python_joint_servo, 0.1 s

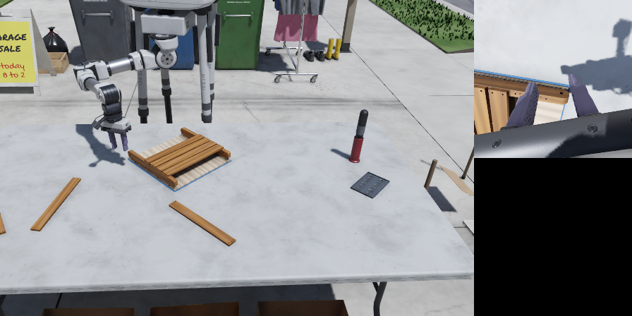R joints 59 84 -83 106 -93 95 59, 731 -42 861, 2 6 -100, -22 -97 -6, 42. Torso joints 591. Base. Camera 2044 626 1727, -83 -12 -54, -16 99 2
arm.servo_j([1.027, 1.458, -1.455, 1.844, -1.617, 1.655, 1.029])
arm.gripper.move(0.042)
torso.move(0.591)
base.move(0.000, 0.000, 0.000)

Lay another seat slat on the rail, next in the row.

base.move(0.012, -0.038, 0.032)
